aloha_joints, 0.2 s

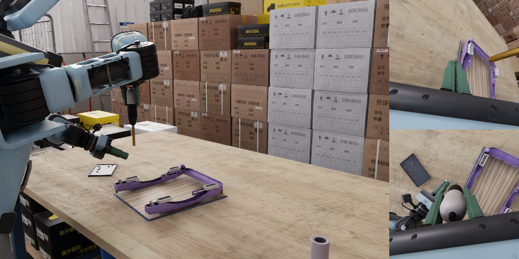R joints 124 1 -86 71 90 -89 44, 545 73 316, 19 10 -98, 45 -89 0, 35. L joints 74 48 -85 119 -4 -48 -69, 524 114 106, 79 -40 -47, -11 -84 54, 2. Torso joints 439. Base. Camera -234 -1089 514, 67 71 -22, 72 -69 -2
[1.288, 0.832, -1.480, 2.082, -0.069, -0.836, -1.196, 0.01, 2.156, 0.012, -1.506, 1.242, 1.577, -1.546, 0.768, 0.32, 0.439, 0.000, 0.000, 0.000]

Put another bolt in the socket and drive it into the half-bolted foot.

[1.285, 0.806, -1.520, 2.068, -0.256, -0.830, -1.304, 0.00, 2.158, 0.012, -1.504, 1.243, 1.578, -1.547, 0.769, 0.00, 0.439, 0.000, 0.000, 0.000]
